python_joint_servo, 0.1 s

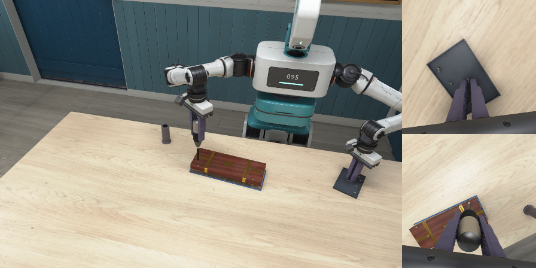R joints 88 58 -62 96 -88 116 79, 452 -341 216, -1 1 -100, -65 -76 0, 37. L joints 44 69 -52 126 -105 95 2, 348 304 17, 0 1 -100, -76 -65 0, 9. Torso joints 276. Base. Camera 1331 -130 938, -76 -17 -62, -22 97 0
right.servo_j([1.536, 1.007, -1.089, 1.672, -1.529, 2.030, 1.375])
right.gripper.move(0.037)
left.servo_j([0.770, 1.203, -0.902, 2.200, -1.838, 1.652, 0.038])
left.gripper.move(0.009)
torso.move(0.276)
base.move(0.000, 0.000, 0.000)

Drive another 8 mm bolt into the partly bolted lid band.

right.servo_j([1.614, 1.006, -1.151, 1.650, -1.492, 2.030, 1.372])
right.gripper.move(0.000)
left.servo_j([0.761, 1.206, -0.904, 2.197, -1.844, 1.637, 0.033])
